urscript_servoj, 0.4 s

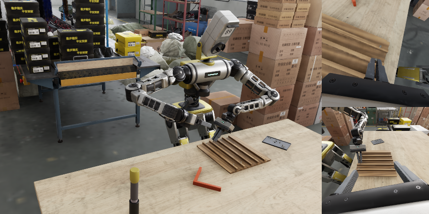R joints 36 80 -37 97 144 -77 84, 390 -282 242, 2 89 -46, 98 8 20, 100. L joints 58 30 -99 122 41 -45 21, 276 -70 43, 8 -66 -75, -99 -15 3, 6. Torso joints 388. Base. Camera 1439 -1162 897, -78 48 -39, 50 86 5
servoj([0.6295, 1.3893, -0.6473, 1.6887, 2.5072, -1.3525, 1.4696]) # right
rq_move(23) # right
servoj([1.0129, 0.5181, -1.7275, 2.1308, 0.7102, -0.7838, 0.3654]) # left
rq_move(241) # left
set_torso([0.388])
set_base([0.000, 0.000, 0.0000])

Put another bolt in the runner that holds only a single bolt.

servoj([0.6351, 1.3907, -0.6446, 1.6905, 2.5082, -1.3556, 1.4772]) # right
servoj([0.9873, 0.5228, -1.6926, 2.1380, 0.7221, -0.8087, 0.3378]) # left
rq_move(255) # left
set_torso([0.385])
